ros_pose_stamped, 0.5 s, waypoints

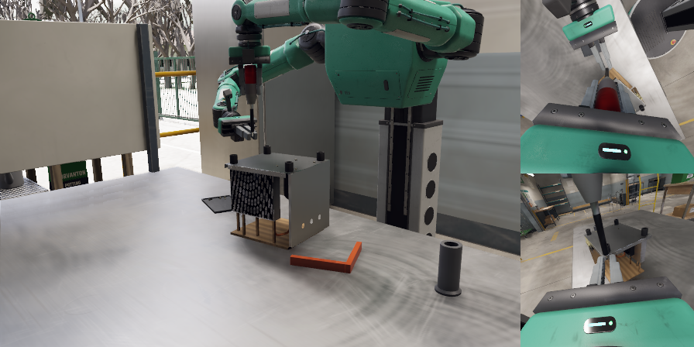R 475 -158 225, 26 95 -18, 97 -26 0, 10. L 477 -149 353, 0 0 -100, -69 72 0, 34. Camera 1343 864 438, -64 -73 -24, -75 67 -3
right_pose: {position: {x: 0.4747, y: -0.1583, z: 0.2245}, orientation: {x: -0.610, y: -0.467, z: -0.509, w: 0.389}}
right_gripper: {position: 0.0100}
left_pose: {position: {x: 0.4772, y: -0.1486, z: 0.3530}, orientation: {x: 0.375, y: -0.927, z: -0.002, w: 0.002}}
left_gripper: {position: 0.0342}

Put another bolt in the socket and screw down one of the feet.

right_pose: {position: {x: 0.4734, y: -0.1618, z: 0.2263}, orientation: {x: -0.609, y: -0.467, z: -0.510, w: 0.389}}
right_gripper: {position: 0.0136}
left_pose: {position: {x: 0.4769, y: -0.1466, z: 0.3568}, orientation: {x: 0.375, y: -0.927, z: -0.002, w: 0.001}}
left_gripper: {position: 0.0242}
